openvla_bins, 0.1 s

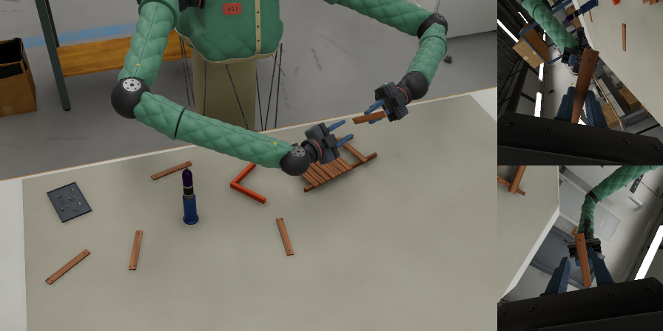R 285 -105 1767, 75 -44 50, -46 -88 -9, 36. L 366 -148 1771, -75 50 -45, 48 86 16, 20. Base. Camera 1357, 1 -74 -68

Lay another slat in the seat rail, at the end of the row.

128 128 128 128 128 128 84 123 130 125 124 128 129 34 128 128 128
